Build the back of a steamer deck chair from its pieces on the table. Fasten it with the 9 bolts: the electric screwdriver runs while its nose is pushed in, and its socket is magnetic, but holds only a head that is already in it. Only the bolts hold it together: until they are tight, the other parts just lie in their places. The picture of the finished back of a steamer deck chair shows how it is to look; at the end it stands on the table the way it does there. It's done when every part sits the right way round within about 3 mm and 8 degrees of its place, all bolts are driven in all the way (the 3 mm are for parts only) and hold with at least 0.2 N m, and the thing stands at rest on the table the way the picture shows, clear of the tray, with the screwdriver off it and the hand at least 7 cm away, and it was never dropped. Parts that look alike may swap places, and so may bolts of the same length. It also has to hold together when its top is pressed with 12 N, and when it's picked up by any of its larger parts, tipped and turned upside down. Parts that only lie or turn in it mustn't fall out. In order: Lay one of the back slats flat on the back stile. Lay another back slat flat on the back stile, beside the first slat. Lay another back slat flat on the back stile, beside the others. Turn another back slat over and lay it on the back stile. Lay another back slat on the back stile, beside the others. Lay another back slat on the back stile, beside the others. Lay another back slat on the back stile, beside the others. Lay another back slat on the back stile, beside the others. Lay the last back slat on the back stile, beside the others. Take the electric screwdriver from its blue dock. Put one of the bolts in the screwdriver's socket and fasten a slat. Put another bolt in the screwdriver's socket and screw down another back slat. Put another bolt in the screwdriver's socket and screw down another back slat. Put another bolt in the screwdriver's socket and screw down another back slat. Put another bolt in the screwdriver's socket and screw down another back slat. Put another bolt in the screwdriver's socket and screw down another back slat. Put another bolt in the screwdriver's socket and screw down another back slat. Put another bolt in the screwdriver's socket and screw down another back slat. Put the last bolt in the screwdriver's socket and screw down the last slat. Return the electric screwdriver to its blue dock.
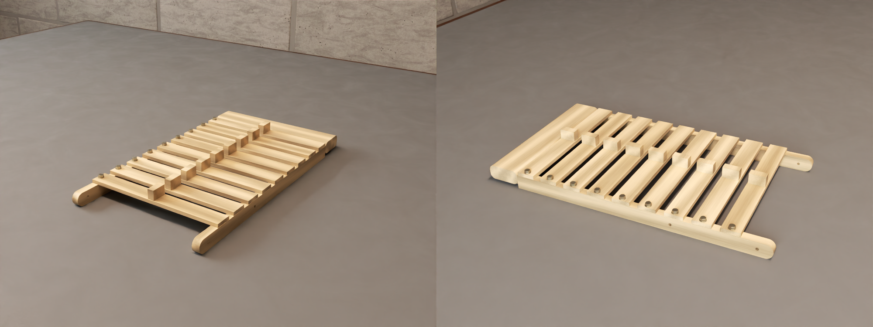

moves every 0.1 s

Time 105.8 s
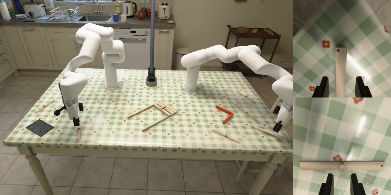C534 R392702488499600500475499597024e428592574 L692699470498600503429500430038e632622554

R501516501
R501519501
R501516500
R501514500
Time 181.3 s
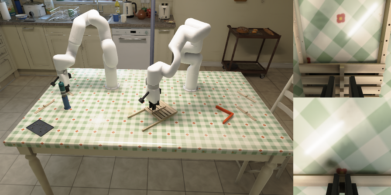C534 R340713599500600500427500568007e410579615 L509699521500600500439500579020e576584583

hold
hold
hold
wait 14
R500496501 L505500500500498500500
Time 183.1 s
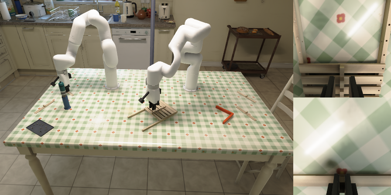C534 R340713599500600500427500568007e410579615 L509699521500600500439500579020e576584583

R500491501 L511500500500494500500
R499481501500500501500 L523499500500488500500
R500473499 L534499501500483500500
R502466494 L543499498500478500500
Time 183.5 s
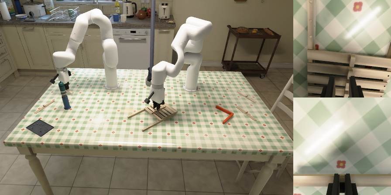C534 R340706600499600500427499568007e417577618 L519699521500600500427500568020e580582587

R507465488 L545499496500475500504
R511464480 L547498491500473500500
R516466473500501500500 L548499487500472500500
R520467468 L548499483500473500497
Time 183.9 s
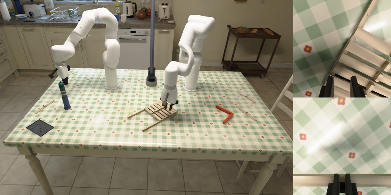C534 R344692592499600500427499569007e431577622 L538698518500600500407500536024e584579593

R521467466500501499500e523502513 L548498480500473500500
R521468466500501499500 L546498481500475500500
R521469466 L547498484500476500500
R521468464500501499500 L549499486500476500500
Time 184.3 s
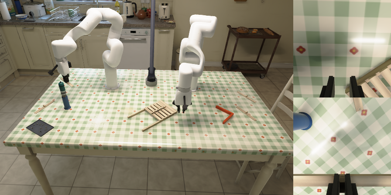C534 R353678577499600500428499570007e440578627 L558697510500600500400500499021e588579593

R521469465 L548500489500477500500
R522469466500501499500 L548501491500478499500
R521469467 L550500491500479499504
R523469466 L550499494500479500500
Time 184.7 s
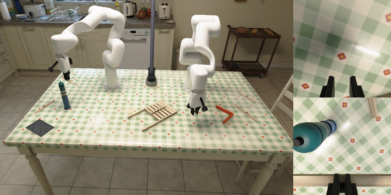C534 R362665563499600500429499571007e443579628 L579697505500600500406500466021e591579592

R525470466500501500500 L551498497500478500500
R528474467 L547497501500479500497
R532478467500501499500 L549497504500480500500
R535480468500501499500 L550498506500480500500
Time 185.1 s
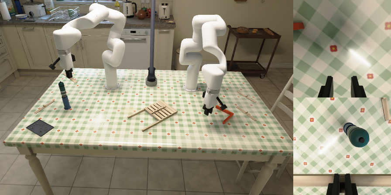C534 R374653548499600500430499572007e443579629 L600696504500600500421499438023e594579593

R536482470 L549499508500479500500
R539485471500501500500 L549498509500478499500
R539490474 L548498511500478499500
R543495475500501499500e503500497 L548499514500478500500
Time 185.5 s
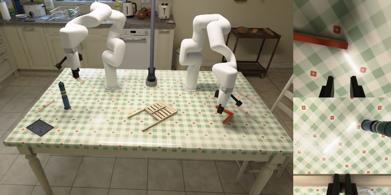C534 R390647536499600501431499573007e443579628 L621696508500600500445500416023e597579594

R544497477500502499500 L546499517500478500500
R545499479 L544499519500477500500
R546498479499501500500 L544499521500475500500
R546499478499501500500 L543499522500474500500
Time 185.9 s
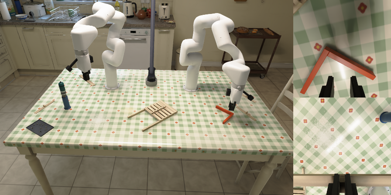C534 R409646526499600500433499574007e444579627 L641695516500600500477500403023e600578595

R547499477500501500500 L543499522500474500500
R547502480 L546498520501473500500
R546504484500501500500 L547498516501473500500
R545508487499502500500 L544501511500476499500
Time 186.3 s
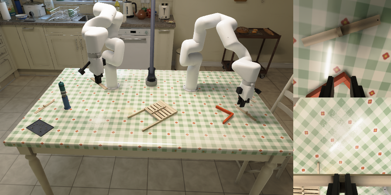C534 R429646517499600501434499575007e441578622 L660694523500600500517500401023e603579594

R547513488 L541506509500479499500
R547516490500501499500 L529511504500485500500
R544520495 L519514503500491500500
R544523499500501500500 L509515502500496500500
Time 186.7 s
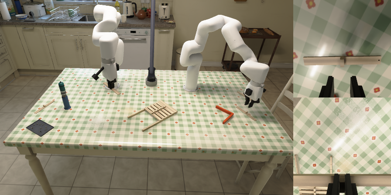C534 R448653512500600501436499577007e438577617 L674699526500600500540500408023e608582586

R543526502499501500500 L503510500
R543530504 L500506499
R540530504499501500500
R540531505
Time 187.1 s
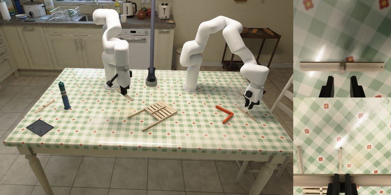C534 R466665513499600501437499578007e435577612 L674702526500600500541500409023e609583584

R541530505500501500500
R540529506
R540529506499501500500e485508465
R542529507
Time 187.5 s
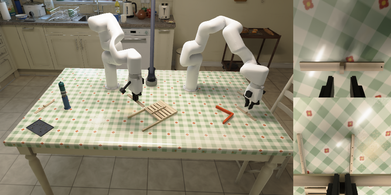C534 R484678515499600501438499579007e429580598 L674702526500600500541500409023e608583585

R540528506499501499500
R538529506
R532530504
R524527502499501500500
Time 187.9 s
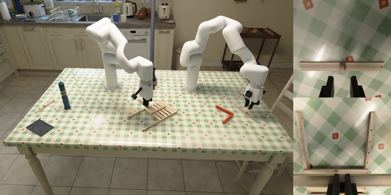C534 R500690517500600501439499579007e429586583 L674702526500600500541500409023e608583585

R515524500
R506517499
R501511500
R500506501
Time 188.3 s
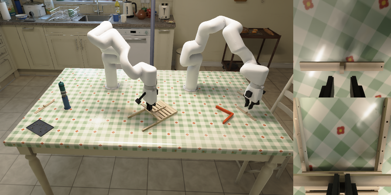C534 R504698518500600500440500580007e431590578 L674702526500600500541500409023e608583585

hold
hold
hold
hold
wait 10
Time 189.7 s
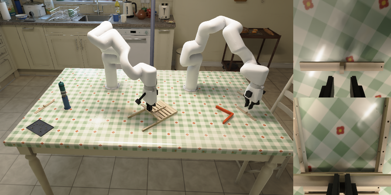C534 R504699518500600500439500580007e431590578 L674702526500600500541500409023e608583585

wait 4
R500501500
R500508499
R500515499
R500518499
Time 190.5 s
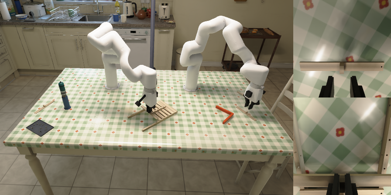C534 R504703517499600500440499580007e431591576 L674702526500600500541500409023e608583585

R501515500
R500513500
R500509500
R501507500
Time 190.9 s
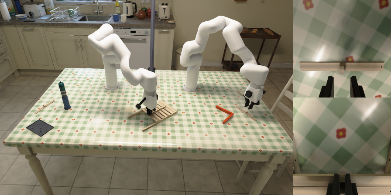C534 R504708517499600500439500580007e432593573 L674702526500600500541500409023e608583585

R500505500
hold
R500500500
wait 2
Re512494509
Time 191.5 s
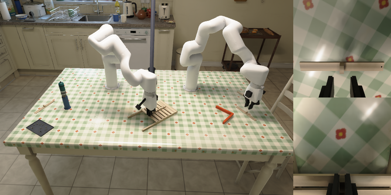C534 R504709517499600500439500580007e432594573 L674702526500600500541500409023e608583585

hold
R500499500500500500500
hold
hold
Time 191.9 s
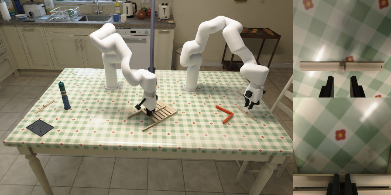C534 R504709517499600500440500580007e435592575 L674702526500600500541500409023e608583585

hold
R501500500
R502500501
hold
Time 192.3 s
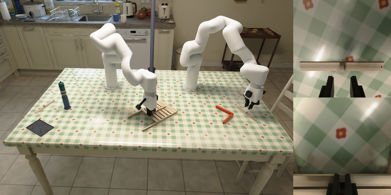C534 R504709517499600500439500580007e435592575 L674702526500600500541500409023e608583585

R501500501
hold
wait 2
Re503499502
hold
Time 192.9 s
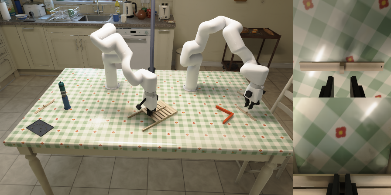C534 R505709518499600500439499580007e436592575 L674702526500600500541500409023e608583585

hold
hold
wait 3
R500500499
R499500499
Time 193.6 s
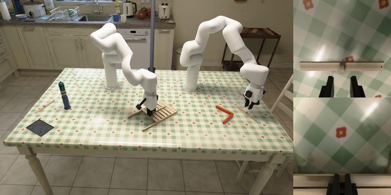C534 R504709517499600500439500580007e436592575 L674702526500600500541500409023e608583585

hold
hold
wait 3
R500501500
R500502500500500500515
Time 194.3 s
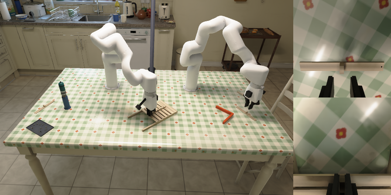C534 R504709517499600500439500580007e436592575 L674702526500600500541500409023e608583585

R500502500500500500513
hold
hold
hold
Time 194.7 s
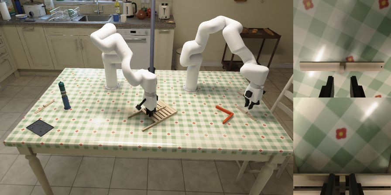C534 R504709517499600500439500580020e436592575 L674702526500600500541500409023e608583585

R500497500
R500493500
R500486500
R500482500
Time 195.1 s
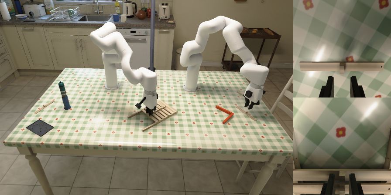C534 R504705517500600500439500579020e436591577 L674702526500600500541500409023e608583585

R500481499
R500485500
R500488500
R500493500
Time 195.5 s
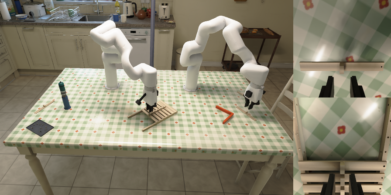C534 R504699517500600500439500579020e435588580 L674702526500600500541500409023e608583585

R499497499
hold
hold
hold
Re518495514
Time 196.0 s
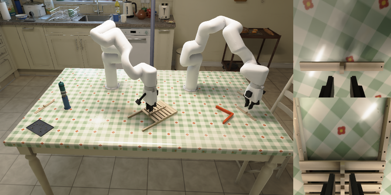C534 R504699517499600500439500580020e435588580 L674702526500600500541500409023e608583585

hold
hold
hold
hold
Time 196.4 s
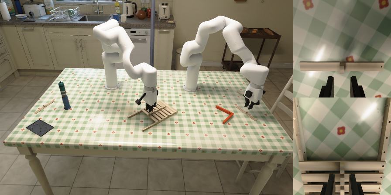C534 R504699517500600500439500580020e440587584 L674702526500600500541500409023e608583585

hold
hold
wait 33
L500504500
L500511500
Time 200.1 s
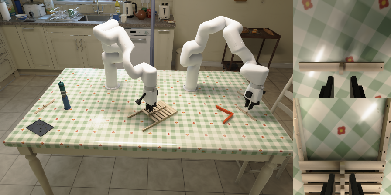C534 R504699517499600500439500580020e440587584 L674703526500600500541500409023e609583584

L500517500
L500518500
L500517501
L500514501
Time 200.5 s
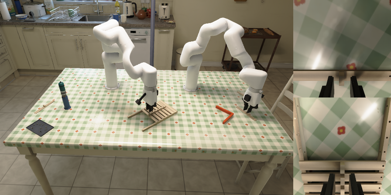C534 R504699517499600500439500580020e440587584 L674710526500600500540500409023e610585580

L500511501500499499495
L500508500
L500506500500500500477
hold
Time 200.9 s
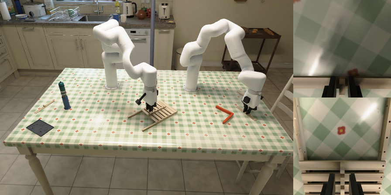C534 R504699517499600500439500580020e440587584 L674713526500600500541500409012e612587578

hold
hold
hold
hold
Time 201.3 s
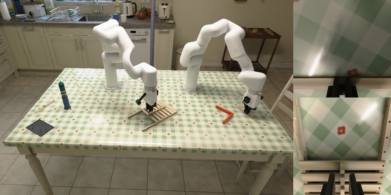C534 R504699517499600500439500580020e440587584 L674713526500600500541500409007e612587578

hold
hold
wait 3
Le497501496
hold
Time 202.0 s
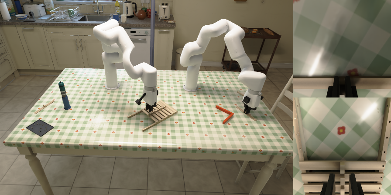C534 R504699517499600500439500580020e440587584 L674713526500600500541500409006e611587577

hold
hold
hold
hold
L500500500
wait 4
R499500499 L500499500
R494500496500501500500 L500495500
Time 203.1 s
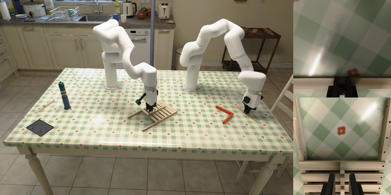C534 R504699517499600500439500580020e440587584 L674713526500600500541500409006e611587577

R487500491500502500500 L500488499
R477500484500503500500 L500479499
R470500479500504500500 L496473498500502500500
R464499474500506500500 L489473497501506500500
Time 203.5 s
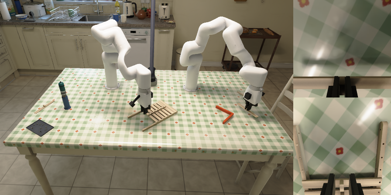C534 R493699510499600500444500583020e437587584 L673704526501600500539500408006e608584582

R460499471500506500500 L479477496501511501500
R459500470500506500500 L468485493501516501500
R458501471500506500500 L458491490500521500500
R458499471500507500500 L452496486500525500500
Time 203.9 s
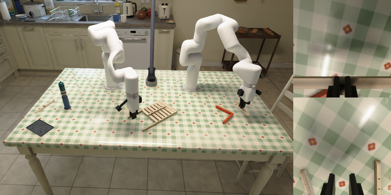C534 R475699498499600500452500588020e433588581 L658698523500600500514500401006e603580590

R459499472500506500504 L454497484500525500500
R459499471500506500500 L453498480501525501500
R456500470500507500500 L453498478500525500500
R456499472500507500500 L453498478500524500500
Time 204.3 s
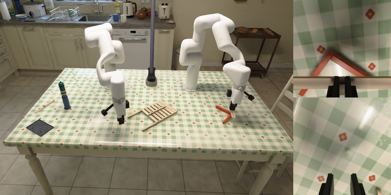C534 R457698486500600500461499592024e429590577 L638697514501600500476500403006e599579594

R455499476500506500500 L451499479500523501500
R454499480500507500500 L451500481500522501500
R451500483500508500500 L452499483500522500500
R451498487500508500500e484504496 L452498487500522500500
